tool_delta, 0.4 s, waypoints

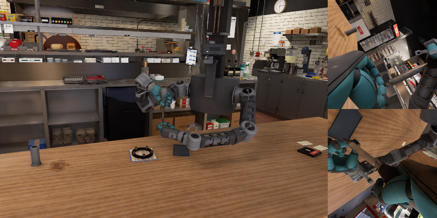R 37 318 1238, 40 28 -87, 79 39 48, 0, tips 37 65 101, 20 36 71, 5 37 70, -9 33 65. L 6 444 1301, -38 -20 90, 92 0 39, 0, tips 18 -40 106, 19 -54 107, 7 -45 63, -10 -43 56. Base. Camera 623, 1 27 96, 100 -3 0

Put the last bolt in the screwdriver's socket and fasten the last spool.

R498503500494498498500t497507496i501509483m500506481r499509481 L500500500t501485492i504518485m500500501r500500500 B500500500
